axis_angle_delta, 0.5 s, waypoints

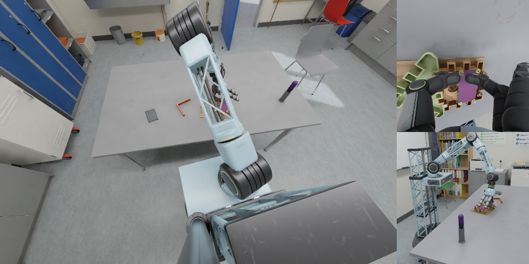R 681 -195 51, -9 -25 -96, -33 -91 26, 9, tips 0 -17 158, 30 120 162, 0 15 160, -30 123 158. Base. Camera 3 186 876, 47 -13 -88, -26 -96 0

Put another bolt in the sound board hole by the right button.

position: 0.1 0.2 0.8; rotation: -0.84 0.55 -0.02 0.9; gripper: 0.9; thumb: 0.0 0.0 0.0; index: 0.0 0.6 -0.5; middle: 0.0 0.0 0.0; ring: 0.0 0.1 -0.2
base: 0.0 0.0 0.0
